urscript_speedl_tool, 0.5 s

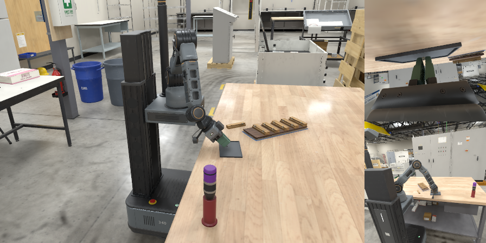R 177 585 1160, 70 71 -7, 11 0 99, 6. Base. Camera 616, -1 38 92, 100 3 0

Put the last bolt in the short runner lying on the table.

speedl(in_tool([-0.029, 0.060, -0.008, 0.06, 0.32, 0.33]), a=5)
rq_move(255)
set_base([0.000, 0.000, 0.000])
